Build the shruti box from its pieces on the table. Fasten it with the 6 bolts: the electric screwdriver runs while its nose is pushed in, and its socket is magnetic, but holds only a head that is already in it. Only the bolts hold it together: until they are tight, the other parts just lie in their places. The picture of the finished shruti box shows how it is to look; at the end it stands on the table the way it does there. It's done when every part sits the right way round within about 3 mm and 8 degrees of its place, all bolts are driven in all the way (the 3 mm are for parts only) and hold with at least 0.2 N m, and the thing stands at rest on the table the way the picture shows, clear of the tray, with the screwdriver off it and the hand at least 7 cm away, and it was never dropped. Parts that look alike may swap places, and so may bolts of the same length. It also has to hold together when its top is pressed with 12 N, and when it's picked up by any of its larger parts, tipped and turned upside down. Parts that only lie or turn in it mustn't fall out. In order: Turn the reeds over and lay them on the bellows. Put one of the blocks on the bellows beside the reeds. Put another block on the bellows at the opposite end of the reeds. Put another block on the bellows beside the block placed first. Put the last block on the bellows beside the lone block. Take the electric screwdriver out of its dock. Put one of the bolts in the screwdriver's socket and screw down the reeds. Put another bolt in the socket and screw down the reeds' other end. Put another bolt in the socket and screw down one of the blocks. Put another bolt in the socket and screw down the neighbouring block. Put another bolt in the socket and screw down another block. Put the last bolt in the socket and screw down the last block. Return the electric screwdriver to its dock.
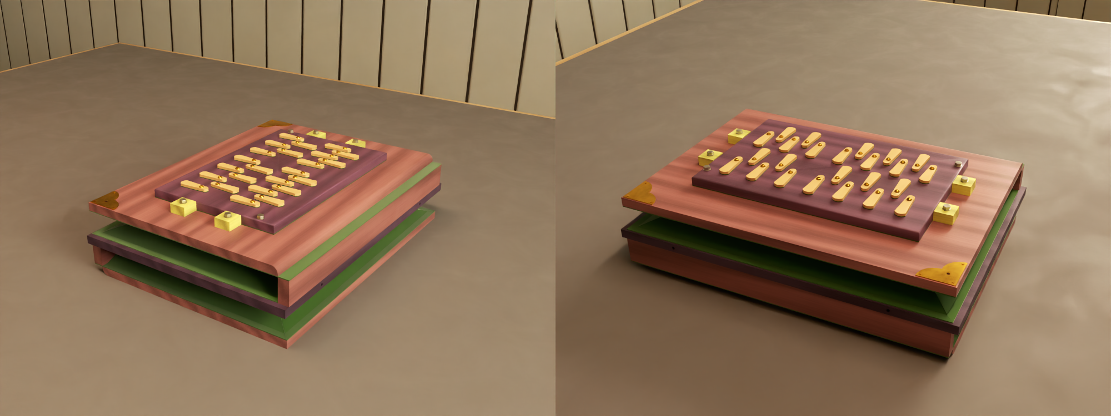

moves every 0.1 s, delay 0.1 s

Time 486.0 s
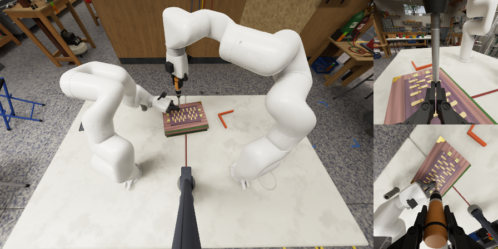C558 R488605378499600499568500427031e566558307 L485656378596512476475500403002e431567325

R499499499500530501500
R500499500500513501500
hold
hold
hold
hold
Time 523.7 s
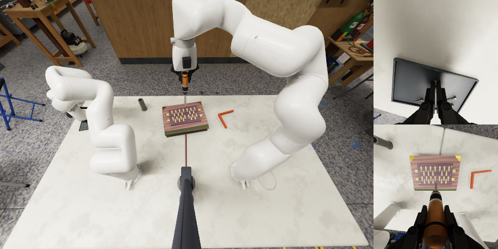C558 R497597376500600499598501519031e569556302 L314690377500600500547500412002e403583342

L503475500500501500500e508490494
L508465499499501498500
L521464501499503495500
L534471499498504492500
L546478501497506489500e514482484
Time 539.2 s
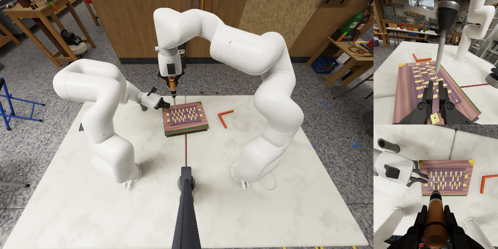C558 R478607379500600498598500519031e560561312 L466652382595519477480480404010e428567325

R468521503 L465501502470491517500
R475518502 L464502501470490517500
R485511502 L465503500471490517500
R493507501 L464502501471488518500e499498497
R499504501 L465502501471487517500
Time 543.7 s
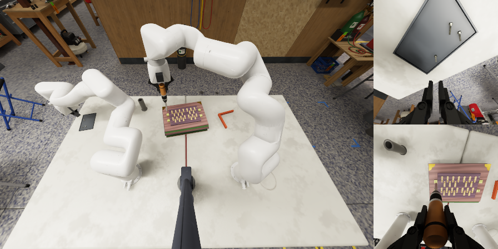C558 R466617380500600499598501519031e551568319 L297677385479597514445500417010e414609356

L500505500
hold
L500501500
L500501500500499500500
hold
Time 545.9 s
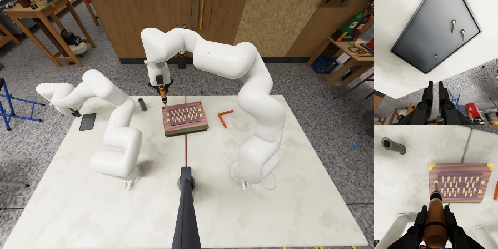C558 R465621380500600499598500519031e552568319 L297678385478597514446500416010e414610356

R500504500
R500503500
R501503499
R501501500
R500500501
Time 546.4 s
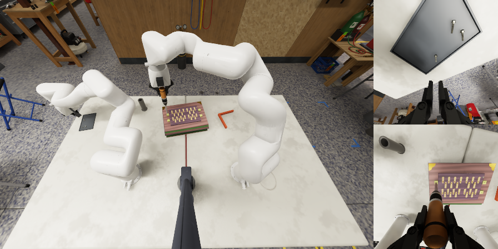C558 R465623380500600499598500519031e552567319 L297678385478597514446500416010e414610356

R499502500
R499502500
R500501499
R500501500
R500501500
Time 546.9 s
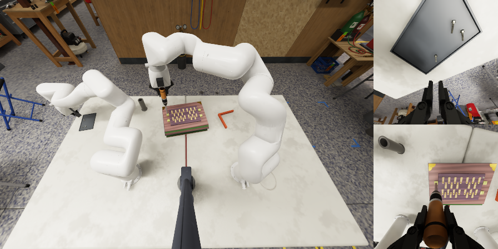C558 R465624380500600499598500519031e552567319 L297678385478597514446500416010e414610356

R501502500
R501502500
R501501501
R500501500
R500502500
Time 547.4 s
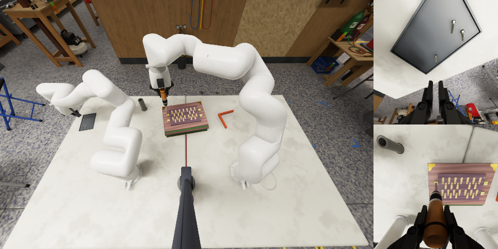C558 R465625380500600499598501519031e552567319 L297678385478597514446500416010e414610356

hold
R500499500
hold
hold
hold
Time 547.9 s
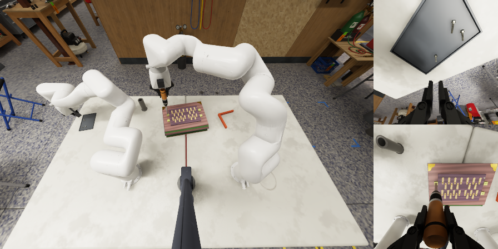C558 R465626380500600499598500519031e552567319 L297678385478597514446500416010e414610356

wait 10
R500501500
R500503499
R500506499
R500507499
hold
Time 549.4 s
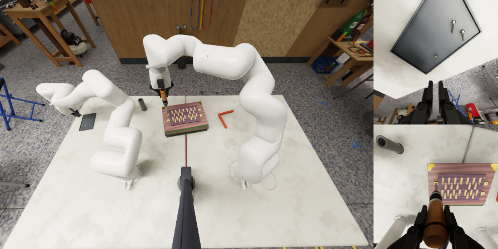C558 R465626380500600499598500519031e552567319 L297678385478597514446500416010e414610356

R501506500
R501507500
hold
hold
R500507499
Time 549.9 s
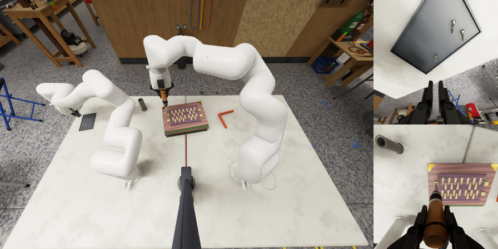C558 R466626380500600499598501519031e553567319 L297678385478597514446500416010e414610356

hold
hold
R501507500
hold
hold
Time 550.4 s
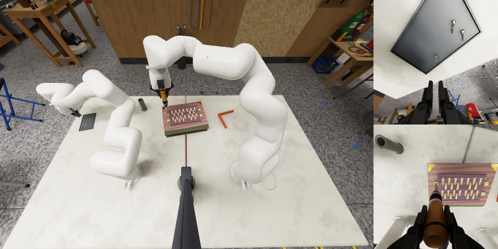C558 R465627380500600499598500519031e553567319 L297678385478597514446500416010e414610356

hold
R500507499
hold
hold
hold
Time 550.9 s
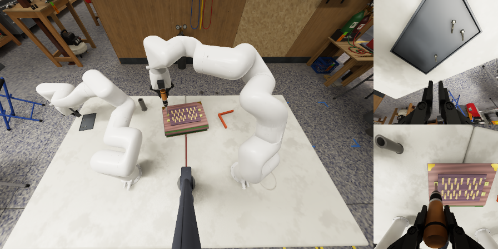C558 R465627380500600499598500519031e553567319 L297678385478597514446500416010e414610356

hold
hold
hold
R501507499
hold
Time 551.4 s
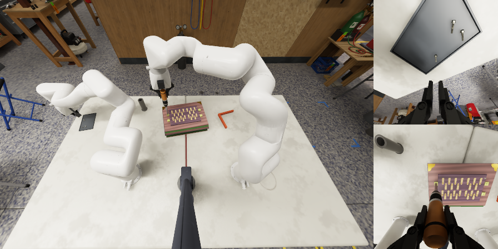C558 R465627380500600499598500519031e553567319 L297678385478597514446500416010e414610356

hold
R501507500
hold
hold
R501507499
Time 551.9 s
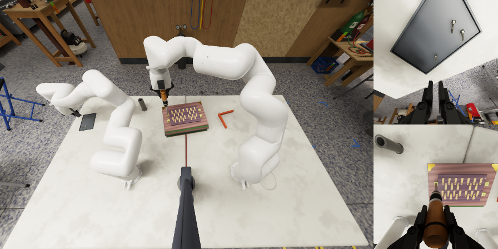C558 R466627380499600499598501519031e553567318 L297678385478597514446500416010e414610356

hold
R501507499
hold
R501508500
hold
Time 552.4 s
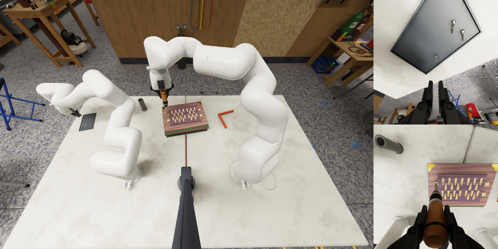C558 R466627380499600499598501519031e553567318 L297678385478597514446500416010e414610356

hold
hold
R501507499
hold
hold
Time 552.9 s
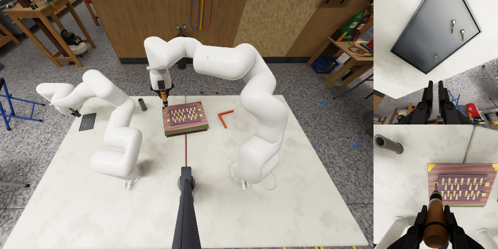C558 R466628380499600499598501519031e553567318 L297678385478597514446500416010e414610356

R501507500
hold
R501508499
hold
hold
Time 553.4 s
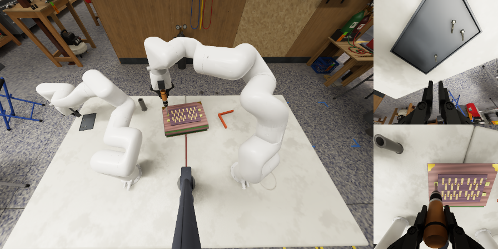C558 R466628380499600499598501519031e553567318 L297678385478597514446500416010e414610356

hold
hold
hold
hold
R501507500
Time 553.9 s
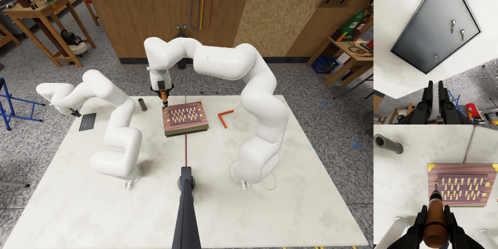C558 R466628380499600499598501519031e553566318 L297678385478597514446500416010e414610356

hold
hold
hold
hold
Re496499495
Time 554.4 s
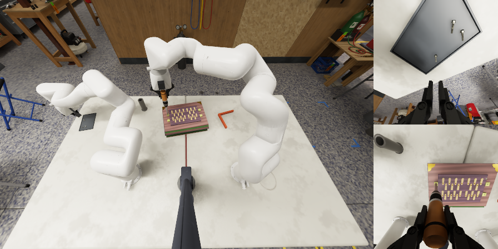C558 R466628380499600499598501519031e553567318 L297678385478597514446500416010e414610356

hold
R501507499
hold
hold
hold
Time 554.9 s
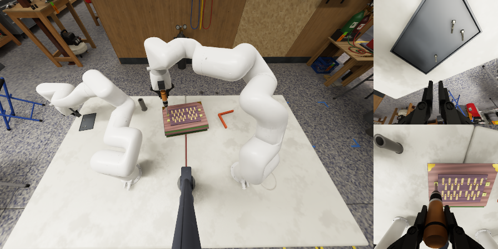C558 R466628380499600499598501519031e552566317 L297678385478597514446500416010e414610356

hold
hold
hold
hold
hold
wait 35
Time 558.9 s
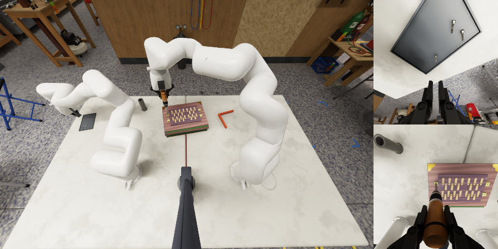C558 R466628380499600499598501519031e552566317 L297678385478597514446500416010e414610356

hold
hold
hold
hold
hold
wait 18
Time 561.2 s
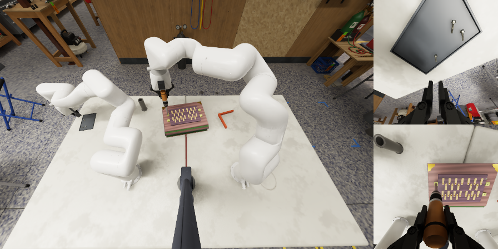C558 R466628380499600499598501519031e552566317 L297678385478597514446500416010e414610356

hold
hold
hold
hold
hold
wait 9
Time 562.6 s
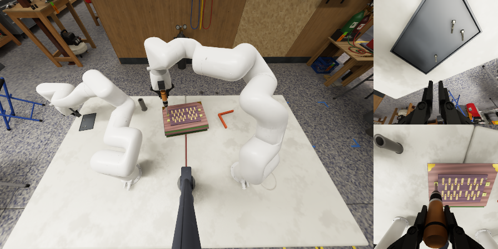C558 R466628380499600499598501519031e552566317 L297678385478597514446500416010e414610356

hold
R501506500 L501501499
R501502500 L503505498500499500500
R501498499 L506511497500498500500
R501493499 L510516495500497500500
R503485499 L511517493500496500500
R508473499 L508513494
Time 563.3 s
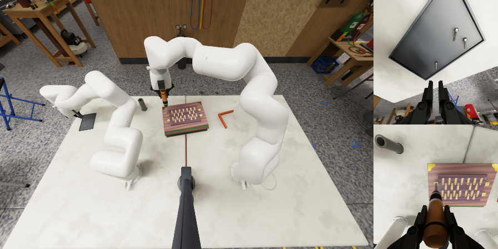C558 R466627380499600500598501519031e552566317 L299683383478597514449500414010e417611356

R516467498 L505510497500499500500
R526465497 L502508499500499500500
R533463496 L500505500
R538465495
R540468494
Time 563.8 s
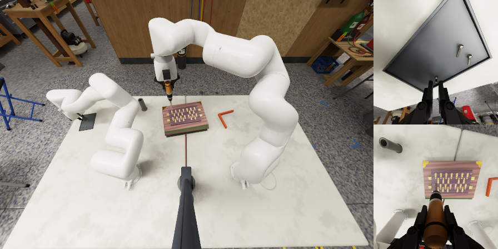C558 R476611378499600499598501519031e558562312 L301688382477597513451500413010e419612357

R539473495
R534479495
R526485497
R517490498
hold
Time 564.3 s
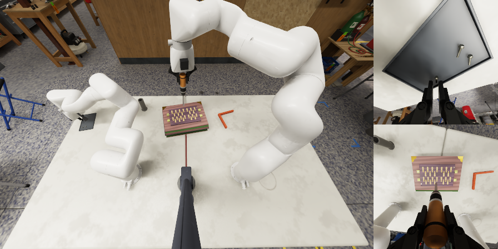C558 R495597376499600499598501519031e568556302 L301688382477597513451500413010e419612357

hold
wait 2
R500499500
hold
L500502500
L500504500
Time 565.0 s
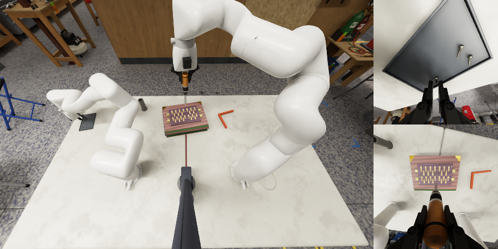C558 R497597375500600499598500519031e569556301 L301688382477597513451500413010e419612357

L500504500
L500503500
L500503500
hold
L500500500
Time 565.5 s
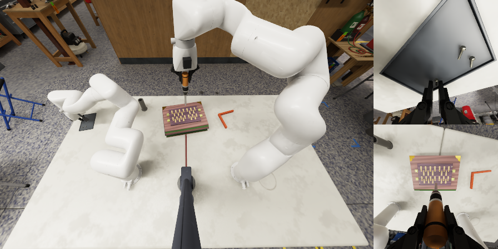C558 R497597375500600499598500519031e569556301 L301689382477597513451500413010e419613357

hold
hold
L500500500
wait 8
L500501500
hold
hold
L500501500500500500490
hold
hold
hold
hold
hold
hold
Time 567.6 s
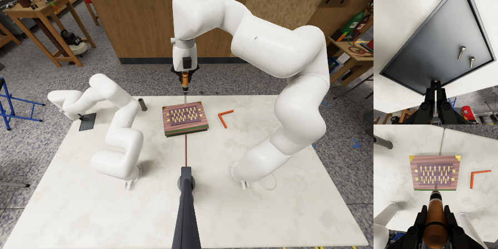C558 R497597375500600499598500519031e569556301 L301690382477597513451500413002e419613357

hold
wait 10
L500499500
L500492500
L501482500500501500500
L503467500499504500500
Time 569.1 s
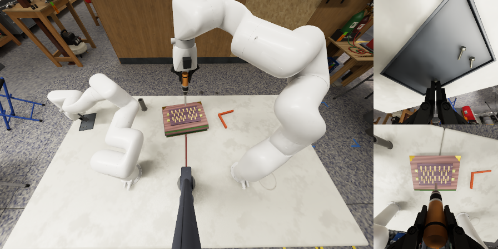C558 R497597375500600499598500519031e569556301 L302689382477597513451500413002e419612357

L510462500497509499500e508482495
L521467500494519497500
L533479499492529496500
L537486499492535496500e518483492
L537489500493535495500
